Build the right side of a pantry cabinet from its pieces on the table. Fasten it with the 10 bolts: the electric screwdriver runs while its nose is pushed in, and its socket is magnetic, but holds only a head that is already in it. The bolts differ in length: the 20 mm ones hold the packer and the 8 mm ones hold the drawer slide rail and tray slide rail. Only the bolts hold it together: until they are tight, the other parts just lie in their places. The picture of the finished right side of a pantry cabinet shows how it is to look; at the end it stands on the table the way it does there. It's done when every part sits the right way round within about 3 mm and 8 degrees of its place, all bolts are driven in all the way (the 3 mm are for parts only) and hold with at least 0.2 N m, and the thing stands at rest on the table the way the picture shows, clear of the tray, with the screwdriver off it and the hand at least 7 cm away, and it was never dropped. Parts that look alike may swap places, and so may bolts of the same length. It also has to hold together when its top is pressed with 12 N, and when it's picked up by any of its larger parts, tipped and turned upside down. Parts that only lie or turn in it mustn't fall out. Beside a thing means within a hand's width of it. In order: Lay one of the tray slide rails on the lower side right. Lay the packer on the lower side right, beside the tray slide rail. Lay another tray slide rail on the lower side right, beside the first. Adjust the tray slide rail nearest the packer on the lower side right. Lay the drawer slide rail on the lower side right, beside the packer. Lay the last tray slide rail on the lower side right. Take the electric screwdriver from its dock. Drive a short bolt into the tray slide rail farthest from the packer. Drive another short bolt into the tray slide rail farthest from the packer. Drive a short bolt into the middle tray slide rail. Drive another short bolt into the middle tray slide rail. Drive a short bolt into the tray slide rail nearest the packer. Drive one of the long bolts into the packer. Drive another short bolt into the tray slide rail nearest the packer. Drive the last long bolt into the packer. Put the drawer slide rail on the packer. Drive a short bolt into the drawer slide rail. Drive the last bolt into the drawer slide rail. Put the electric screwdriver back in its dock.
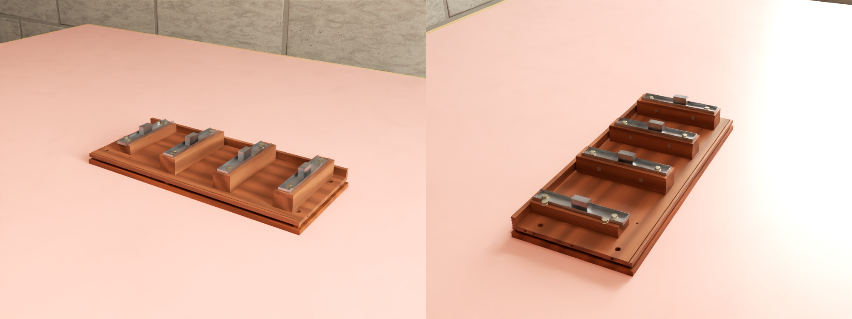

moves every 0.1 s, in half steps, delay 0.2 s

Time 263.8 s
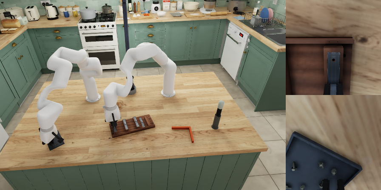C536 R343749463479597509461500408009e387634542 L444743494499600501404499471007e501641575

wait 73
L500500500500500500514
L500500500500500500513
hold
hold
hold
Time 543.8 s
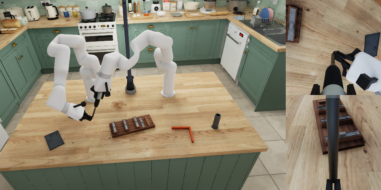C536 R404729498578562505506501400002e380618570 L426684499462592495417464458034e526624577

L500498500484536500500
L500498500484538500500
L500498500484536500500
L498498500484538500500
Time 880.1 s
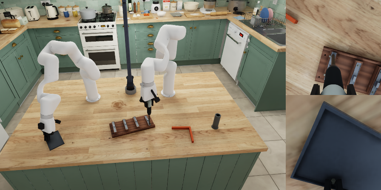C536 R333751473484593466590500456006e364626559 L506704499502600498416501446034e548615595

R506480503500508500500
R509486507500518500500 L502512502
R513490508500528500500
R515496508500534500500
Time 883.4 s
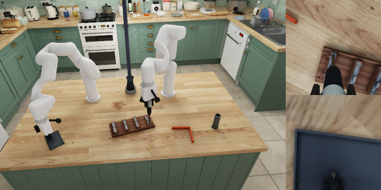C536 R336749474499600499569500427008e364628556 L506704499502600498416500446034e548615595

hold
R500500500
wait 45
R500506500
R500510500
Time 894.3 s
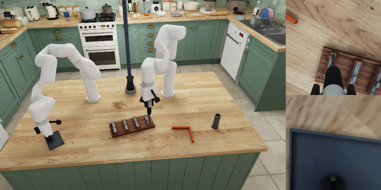C536 R336752474499600499569500427003e364629554 L506704499502600498416500446034e548615595

hold
hold
hold
hold
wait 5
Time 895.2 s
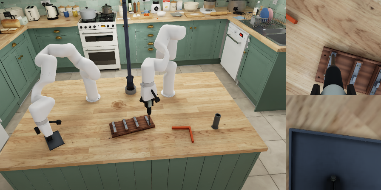C536 R336752474499600499569500427002e364629554 L506704499502600498416500446034e548615595

hold
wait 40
R500496500 L502508502500498500500
R500482500 L503504504498494502500
R502462500500502500500 L511500509497492506500
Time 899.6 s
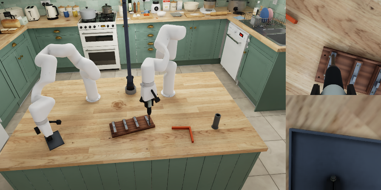C536 R336752474499600499569500427002e364629554 L506704499502600498416500446034e548615596

R506442503500506500500 L520502515493494511500
R515432508500514498500 L530504520490498517500
R532434514500524496500 L537506525487500521500
R553444525503534490500 L543508528485500524500
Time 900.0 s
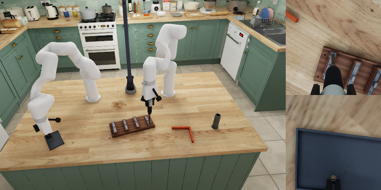C536 R336745474499600499567500426002e366626558 L508703501498600494418495442034e550615600

R575460532504542482500 L545512530485498526500
R584470537505546476500 L541514527487498523500
R596484542508544467500 L535516525487500521500
R601490543511540459500 L530514522490500517500
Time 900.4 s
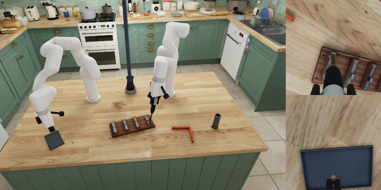C536 R348733480507600499545496411002e375619569 L517705507478596481422471444034e561617618

R601496545514534451500 L522508515492500513500
R597498544515528447500 L515498510497500508500
R601498547513520441500 L509480505500500504500
R595498546511514443500 L500456502
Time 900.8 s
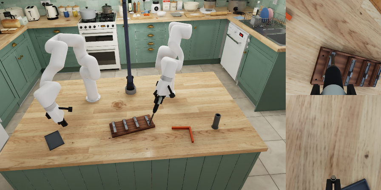C536 R369731489535594502518495402002e378618573 L523707510466590473427457447034e566620625

R595498546511510445500 L493428495500500500500
R587500543508506451500 L481418492502500500500
R570502533505502460500 L464420483504500500500
R550508522503502472500 L445432475506500501500
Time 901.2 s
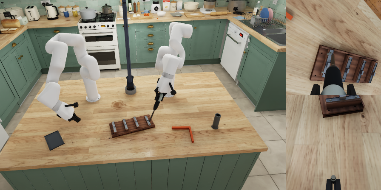C536 R389730498567574504507499400002e377618573 L523697511465590474427457447034e566622629

R535516512502500484500 L425446469508498501500
R525520507 L410460465508498501500
R528518503 L402472460506500501500
R524512501 L403482458506500501500
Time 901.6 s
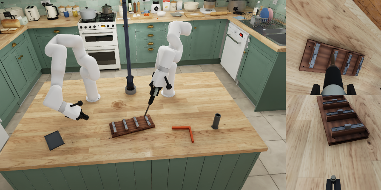C536 R398732502579561505507500400002e375619570 L510685506466591478428459444034e561618619

R514506502 L398486461506498501500
L397486467506498501500
L394484477506498503500
L397484485506498503500
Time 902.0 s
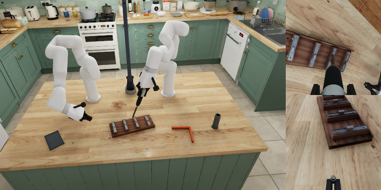C536 R402734503579561505507500400002e375619569 L490681497466592483428462441034e553615604

L390486494506498503500
R500500500 L389488504506500501500
L394488513506500501500
L399486520506498501500
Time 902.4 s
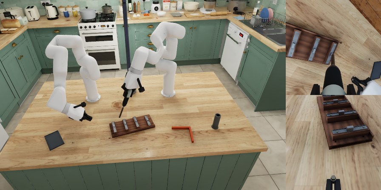C536 R402734503579562505507500400002e375619569 L467679495465593487429465439034e544616593

L398488526508498501500
L398492526508498501500
L396500527508500503500
L404510524506500503500
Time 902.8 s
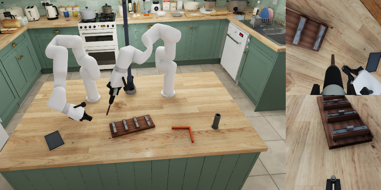C536 R402734503579562505507500400002e375619569 L446677499465593492430468436034e536618584

L421520516
L442528511502498500500
L467534506
L490528501
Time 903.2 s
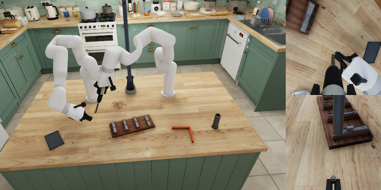C536 R402734503579562505507500400002e375619569 L428680504465593495430470435034e528623578

L500516500
hold
L500496500
hold
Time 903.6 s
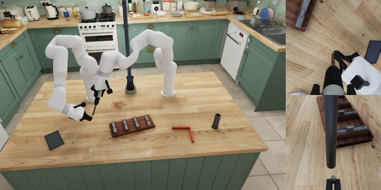C536 R402734503579561505507500400002e375619569 L425685504465594495430471435034e527623578

hold
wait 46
R502498500
R501494504
R503490504
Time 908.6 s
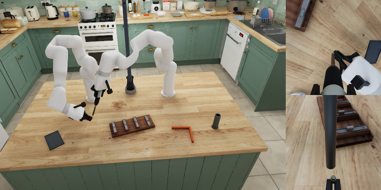C536 R402734503579561505507500400002e375619569 L425685504465593495430470435034e527623578

R503490504
R504490500
R506490501
R504488500
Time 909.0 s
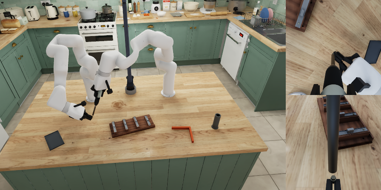C536 R403732504579561505507500400002e377618571 L425685504465593495430470435034e527623578

R502490500
R502492500
hold
R502496500
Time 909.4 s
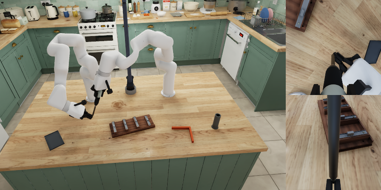C536 R403730504579562505507500400002e378618573 L425685504465593495430470435034e527623578

hold
R500496500
hold
R500496500
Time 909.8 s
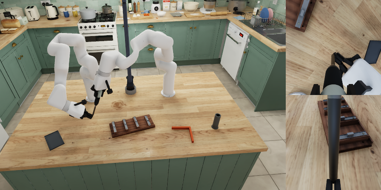C536 R404730504579562505507500400002e378618573 L425685504465593495430470435034e527623578

R500500500
hold
hold
hold
hold
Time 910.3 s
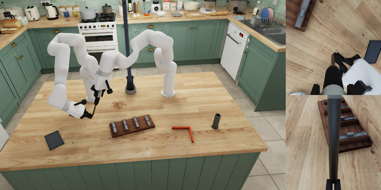C536 R404730504579562505507500400002e378618573 L425685504465593495430470435034e527623578

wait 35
L500498500500502500500
L500498500494516499500
L500498500488530500500
L500500500486536500500
L500500500486536500500
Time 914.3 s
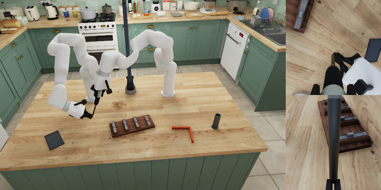C536 R404730504579562505507500400002e378618573 L425685504464593495424468444034e527623578

L500500500484538500500
L500500500484538500500
L500500500486538500500
L500500500486538498500
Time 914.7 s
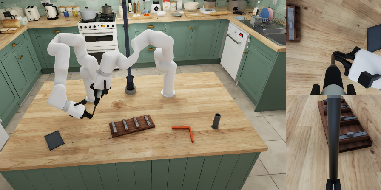C536 R404730504579562505507500400002e378618573 L425685504463593495412463469034e528623578

L500500500486538500500
L500500500484536500500
L500500500484536500500
L500500500486536500500
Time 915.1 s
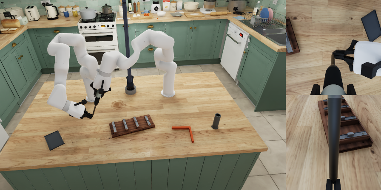C536 R404730504579562505507500400002e378618573 L425685504462593495407462498034e529622578

L500500500486538500500
L498500500484538500500
L498500500484538500500
L500498500486536500500
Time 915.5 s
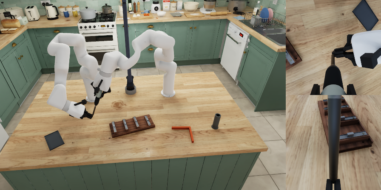C536 R404730504579562505507500400002e378618573 L425685504462592495410464523034e530622577

L500496498486536500500
L500496500488532500500
L500498500496508500500
L500498500506482501500
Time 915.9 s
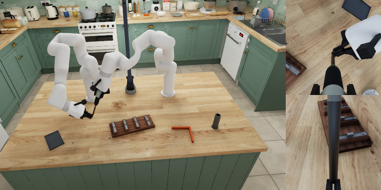C536 R404730504579561505507500400002e378618573 L425685504461592496419468549034e530622577

L500498500508480501500
L500500498
hold
hold
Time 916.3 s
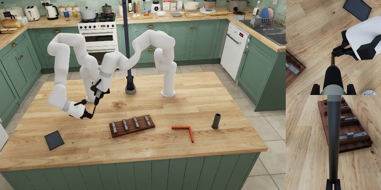C536 R404730504579562505507500400002e378618573 L425685504461592496416466543034e530622577

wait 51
R502500500500500500514
R502500500500500500503
hold
hold
hold
